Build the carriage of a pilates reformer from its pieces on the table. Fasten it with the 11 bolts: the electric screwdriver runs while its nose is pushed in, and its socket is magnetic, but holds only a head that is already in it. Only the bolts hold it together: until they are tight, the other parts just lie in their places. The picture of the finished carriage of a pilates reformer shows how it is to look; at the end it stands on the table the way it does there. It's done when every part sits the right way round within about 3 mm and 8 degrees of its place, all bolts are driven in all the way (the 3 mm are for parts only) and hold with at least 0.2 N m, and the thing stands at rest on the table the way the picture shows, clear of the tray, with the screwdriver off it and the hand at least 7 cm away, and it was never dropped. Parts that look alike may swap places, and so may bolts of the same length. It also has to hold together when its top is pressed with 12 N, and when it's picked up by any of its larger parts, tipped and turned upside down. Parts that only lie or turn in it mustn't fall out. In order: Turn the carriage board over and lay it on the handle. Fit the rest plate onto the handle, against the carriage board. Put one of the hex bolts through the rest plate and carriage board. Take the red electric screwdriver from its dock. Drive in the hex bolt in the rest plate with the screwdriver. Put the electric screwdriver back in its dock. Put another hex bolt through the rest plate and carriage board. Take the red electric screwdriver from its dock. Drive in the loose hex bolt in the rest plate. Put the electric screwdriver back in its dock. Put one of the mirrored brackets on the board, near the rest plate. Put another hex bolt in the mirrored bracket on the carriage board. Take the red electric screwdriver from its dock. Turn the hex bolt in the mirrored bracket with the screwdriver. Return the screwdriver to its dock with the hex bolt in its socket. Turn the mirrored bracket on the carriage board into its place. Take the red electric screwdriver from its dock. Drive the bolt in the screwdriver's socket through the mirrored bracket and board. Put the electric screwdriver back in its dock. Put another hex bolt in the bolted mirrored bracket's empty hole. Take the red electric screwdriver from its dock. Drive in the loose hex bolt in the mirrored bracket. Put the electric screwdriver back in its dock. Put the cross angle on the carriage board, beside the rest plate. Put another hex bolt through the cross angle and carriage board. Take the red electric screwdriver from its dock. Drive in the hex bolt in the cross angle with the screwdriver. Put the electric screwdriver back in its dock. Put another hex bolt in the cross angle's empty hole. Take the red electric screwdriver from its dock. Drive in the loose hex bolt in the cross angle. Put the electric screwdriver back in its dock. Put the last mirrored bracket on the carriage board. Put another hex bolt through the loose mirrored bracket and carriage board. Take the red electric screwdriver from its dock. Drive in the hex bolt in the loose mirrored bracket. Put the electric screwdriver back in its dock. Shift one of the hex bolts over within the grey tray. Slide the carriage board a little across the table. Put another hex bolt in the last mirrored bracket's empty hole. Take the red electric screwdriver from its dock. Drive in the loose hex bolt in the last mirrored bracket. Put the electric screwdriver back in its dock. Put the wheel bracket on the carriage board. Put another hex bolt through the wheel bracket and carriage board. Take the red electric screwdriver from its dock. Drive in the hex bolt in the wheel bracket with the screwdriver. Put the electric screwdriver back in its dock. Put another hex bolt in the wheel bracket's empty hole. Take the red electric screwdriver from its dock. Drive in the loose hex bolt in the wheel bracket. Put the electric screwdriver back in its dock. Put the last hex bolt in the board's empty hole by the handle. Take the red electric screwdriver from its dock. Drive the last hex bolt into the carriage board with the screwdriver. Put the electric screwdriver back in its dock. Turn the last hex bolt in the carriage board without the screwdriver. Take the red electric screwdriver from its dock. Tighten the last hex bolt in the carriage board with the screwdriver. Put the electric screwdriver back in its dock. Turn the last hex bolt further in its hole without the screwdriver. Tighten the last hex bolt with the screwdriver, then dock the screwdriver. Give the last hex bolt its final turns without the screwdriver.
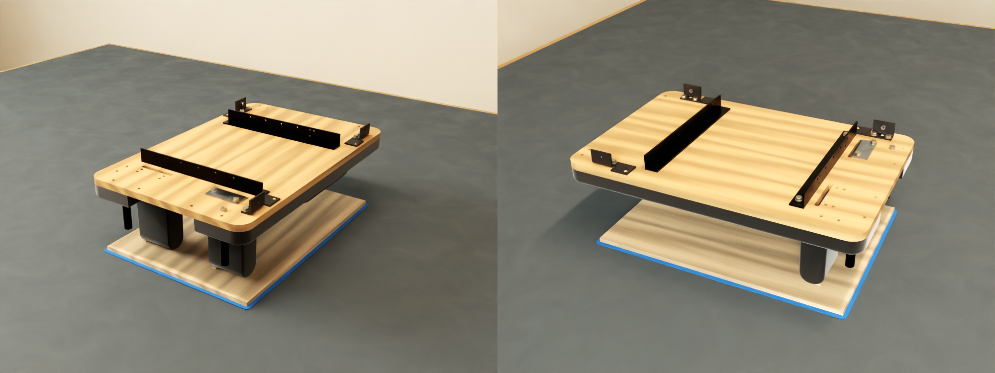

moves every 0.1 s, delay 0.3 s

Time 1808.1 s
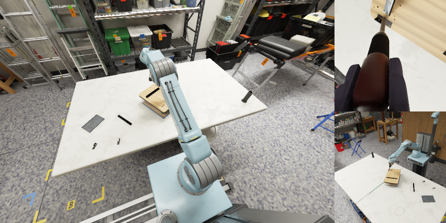C552 R494628424545589493412545511034e498564353

hold
hold
hold
hold
hold
